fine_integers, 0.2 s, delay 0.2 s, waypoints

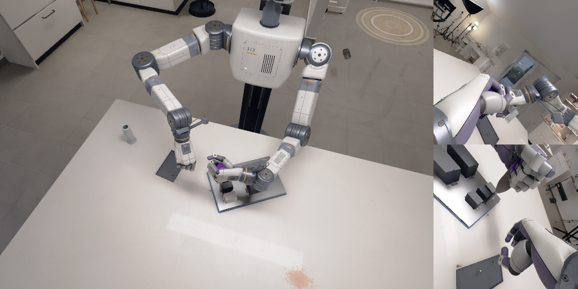R 590 -179 888, -5 -23 -97, 74 64 -19, 4, tips 18 33 106, 18 61 108, 6 43 74, -10 40 66, -21 39 59. L 591 -79 994, -49 -87 4, -86 47 -20, 0, tips 37 -65 102, 20 -36 71, 5 -34 71, -9 -29 69, -21 -28 69. Base. Camera 1045 80 1784, -54 -16 -83, -30 95 2
59006,-17924,88836,12500,28005,-3634,367,1775,3340,10626,1799,6102,10801,644,4313,7414,-988,4003,6609,-2135,3919,5934,59119,-7917,99370,6787,-14724,9917,0,3727,-6513,10180,1962,-3562,7125,520,-3405,7137,-878,-2877,6911,-2141,-2828,6878,0,0,0

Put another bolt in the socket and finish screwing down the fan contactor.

59030,-17870,88831,12466,27863,-3676,343,1776,3294,10706,1794,6163,10787,638,4311,7422,-989,4007,6594,-2086,3965,5796,59048,-7775,99266,6687,-14613,10035,0,3429,-7147,9832,2066,-4356,5623,455,-4213,5438,-1057,-4117,4624,-2252,-4016,4433,6,-64,-2
